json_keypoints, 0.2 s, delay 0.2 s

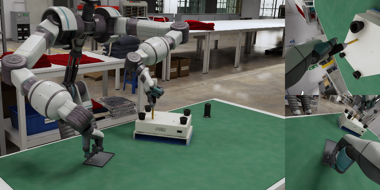R 653 -462 32, -5 -1 -100, -16 99 0, 0, tips 24 49 133, 28 66 135, 9 54 85. L 684 21 240, 59 65 -47, -61 74 26, 0, tips 85 -118 98, 31 -49 98, 7 -50 89. Base. Camera 1757 -1418 715, -63 73 -26, 75 66 3
{"right": {"points": [658.9, -460.7, 151.5, 654.6, -471.6, 31.6, 651.4, -451.8, 31.6], "thumb": [24.2, 49.1, 132.8], "index": [27.7, 66.2, 134.5], "middle": [9.0, 54.3, 85.2]}, "left": {"points": [613.2, -57.1, 295.9, 678.3, 28.8, 242.3, 690.5, 14.0, 237.1], "thumb": [84.7, -117.8, 97.6], "index": [31.0, -48.5, 97.8], "middle": [6.9, -50.3, 89.0]}, "base": [0.0, 0.0, 0.000]}

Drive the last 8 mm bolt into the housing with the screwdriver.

{"right": {"points": [658.8, -460.7, 151.6, 654.6, -471.9, 31.7, 651.3, -451.6, 31.7], "thumb": [24.3, 50.5, 132.2], "index": [27.6, 64.9, 133.9], "middle": [8.9, 54.3, 85.1]}, "left": {"points": [613.3, -57.0, 295.7, 678.5, 29.2, 242.5, 690.8, 14.3, 237.3], "thumb": [82.9, -118.3, 98.4], "index": [31.7, -49.0, 91.0], "middle": [7.6, -51.9, 82.2]}}
